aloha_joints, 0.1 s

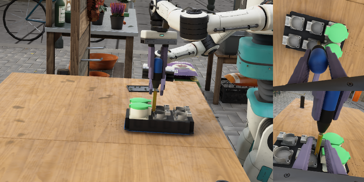R joints 41 25 -64 81 -60 45 -84, 443 102 886, -4 96 -29, 100 6 4, 30. L joints 82 30 -81 100 83 -102 7, 444 133 955, -2 11 -99, 88 47 3, 36. Torso joints 396. Base. Camera 336 1789 1363, 10 -96 -27, -99 -12 6
[1.424, 0.518, -1.413, 1.743, 1.441, -1.785, 0.128, 0.28, 0.715, 0.434, -1.122, 1.409, -1.052, 0.781, -1.472, 0.24, 0.396, 0.000, 0.000, 0.000]

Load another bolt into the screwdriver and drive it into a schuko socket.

[1.426, 0.489, -1.420, 1.678, 1.458, -1.803, 0.090, 0.21, 0.715, 0.431, -1.121, 1.404, -1.050, 0.783, -1.473, 0.24, 0.396, 0.000, 0.000, 0.000]
